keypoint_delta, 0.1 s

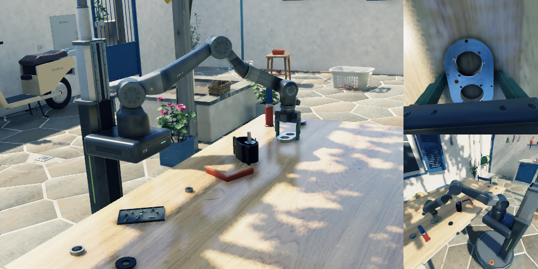R 367 667 2108, -1 100 0, 82 0 -57, 90. Base. Camera 1441, -1 29 96, 100 5 0

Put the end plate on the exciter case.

R500500500533501476467500522
